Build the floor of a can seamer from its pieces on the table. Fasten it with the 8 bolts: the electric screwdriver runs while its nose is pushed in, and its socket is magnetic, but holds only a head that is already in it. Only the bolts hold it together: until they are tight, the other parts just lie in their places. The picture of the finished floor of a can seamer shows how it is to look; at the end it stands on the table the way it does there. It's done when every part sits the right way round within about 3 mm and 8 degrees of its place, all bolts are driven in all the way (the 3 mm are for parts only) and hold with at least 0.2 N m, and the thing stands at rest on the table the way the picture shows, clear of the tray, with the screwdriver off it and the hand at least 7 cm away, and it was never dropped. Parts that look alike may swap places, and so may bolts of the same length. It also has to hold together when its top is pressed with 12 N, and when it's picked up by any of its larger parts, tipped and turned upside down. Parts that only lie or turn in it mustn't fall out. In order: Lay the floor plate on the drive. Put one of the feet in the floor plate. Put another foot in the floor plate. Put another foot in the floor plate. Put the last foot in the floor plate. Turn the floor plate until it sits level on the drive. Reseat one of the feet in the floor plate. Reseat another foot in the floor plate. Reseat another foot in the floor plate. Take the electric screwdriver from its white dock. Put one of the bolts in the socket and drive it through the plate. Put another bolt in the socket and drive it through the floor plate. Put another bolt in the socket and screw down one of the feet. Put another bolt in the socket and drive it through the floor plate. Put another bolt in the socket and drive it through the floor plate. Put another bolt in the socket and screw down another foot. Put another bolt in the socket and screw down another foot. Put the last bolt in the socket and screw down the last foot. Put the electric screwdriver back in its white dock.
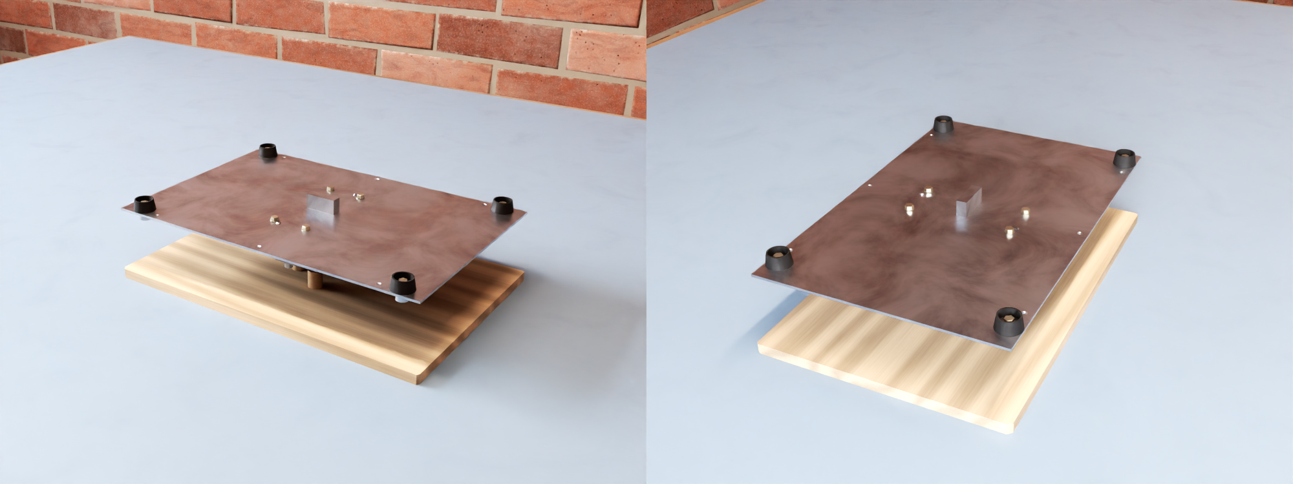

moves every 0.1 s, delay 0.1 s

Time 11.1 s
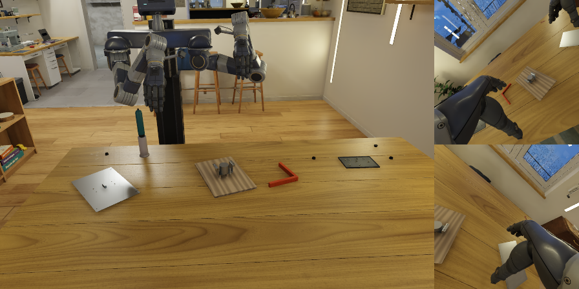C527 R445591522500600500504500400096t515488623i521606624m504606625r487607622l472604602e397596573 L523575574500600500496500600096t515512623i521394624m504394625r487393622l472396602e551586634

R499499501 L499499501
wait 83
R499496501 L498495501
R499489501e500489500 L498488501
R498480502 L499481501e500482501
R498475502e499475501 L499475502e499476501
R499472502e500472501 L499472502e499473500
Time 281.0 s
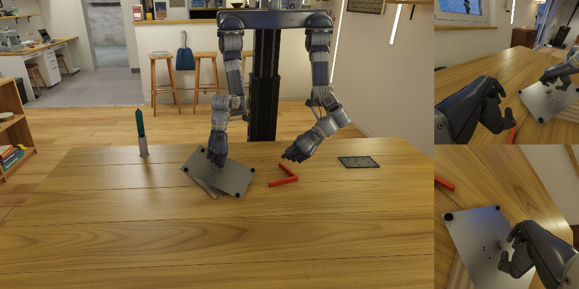C527 R499647505482595526495526404011t518528607i517566608m506543574r490540566l479539559e525616588 L559630487440574530549505587014t517474606i517433607m507456574r490460566l478461559e616601570

R500499500496525507500
R500499500497521506500
R500499500498514504500
R500499501499506502500
hold
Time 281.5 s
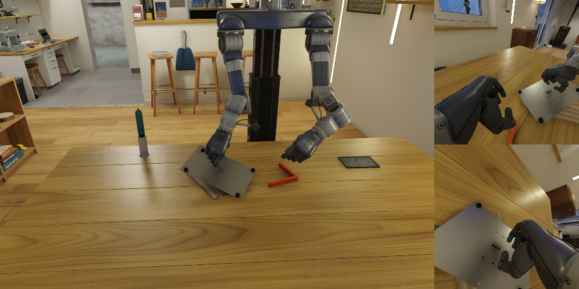C527 R499647505482594528458518411011t518528607i517566608m506543574r490540566l479539559e528616588 L559630487440574530549505587014t517474606i517433607m507456574r490460566l478461559e616601570

hold
R501499501500500500500
hold
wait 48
R500500501
R501506500
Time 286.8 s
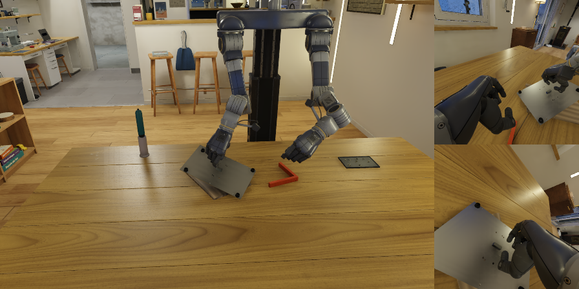C527 R499647505482594528458518411011t518528607i517566608m506543574r490540566l479539559e528616588 L559630487440574530549505587014t517474606i517433607m507456574r490460566l478461559e616601570

R502515499
R502518499e503500501
R501516501
R500512502500500500500
R499509504
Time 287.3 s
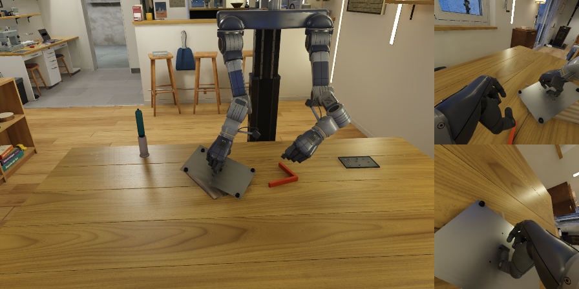C527 R499655504482594528458518411011t518528607i517566608m506543574r490540566l479539559e528617589 L559630487440574530549505587014t517474606i517433607m507456574r490460566l478461559e616601570

R499505503
hold
hold
Rt500505500i501495500
hold
Ri500495500
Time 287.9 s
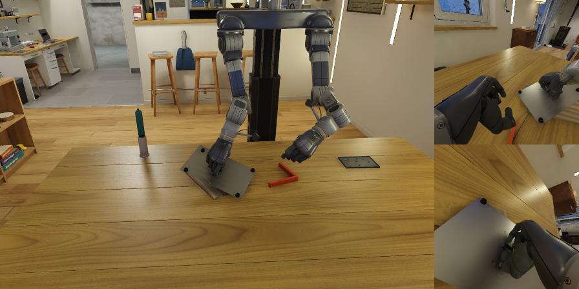C527 R499657505482594528457518411008t518530607i518564608m506543574r490540566l479539559e528617590 L559630487440574530549505587014t517474606i517433607m507456574r490460566l478461559e616601570

Ri500495500
Rt500501500i500495500
Rt500501500i501495500
Rt500503500i501495500
Rt500503500i501495500
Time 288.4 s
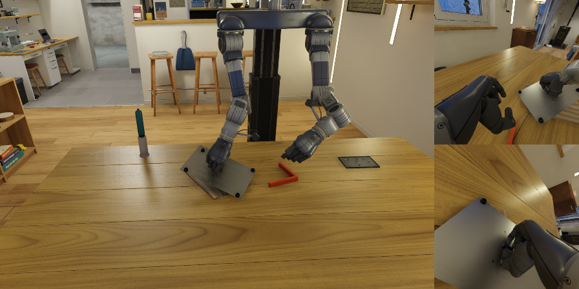C527 R499657505482594528457518411001t518534607i519557608m506543574r490540566l479539559e528617590 L559630487440574530549505587014t517474606i517433607m507456574r490460566l478461559e616601570

Rt500500499i500497499
Rt501506496i501493496m500500499r500500499l500500499
Rt502513492i503488491m500500497r500500497l500500497
Rt502517489i503484488
Rm500500497r500500497
Rt502518490i504483488m500500497r500500497l501501498
Rm500500497l501501498
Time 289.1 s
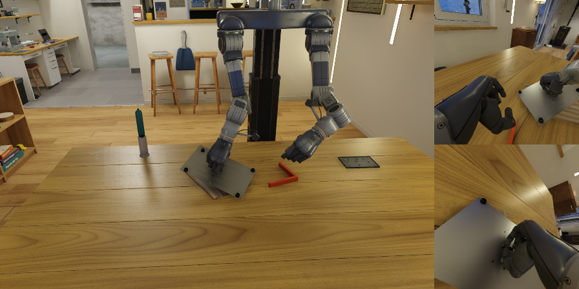C527 R499657505482594528457518411000t518536606i520554608m506543570r490540562l479539557e528617590 L559630487440574530549505587014t517474606i517433607m507456574r490460566l478461559e616601570

Rm500500497r500500497l501501498
Rm500500497r500501497l500500498
Rm500500497l500500498
Ri504482487m500500497r500501497l500500498
hold
